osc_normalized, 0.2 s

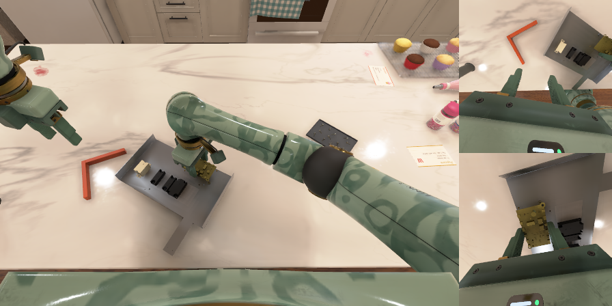R 423 88 76, -2 1 -100, -88 48 2, 48. L 401 354 244, 0 0 -100, -25 -97 0, 54. Base. Head 0 58. Camera 135 1 600, 53 0 -85, 0 -100 0

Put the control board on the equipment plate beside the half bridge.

[0.006, 0.006, -0.066, 0.000, 0.000, 0.000, 0.24, 0.000, 0.000, 0.000, 0.000, 0.000, 0.000, 0.03, 0.000, 0.000, 0.000, 0.000, 0.000]
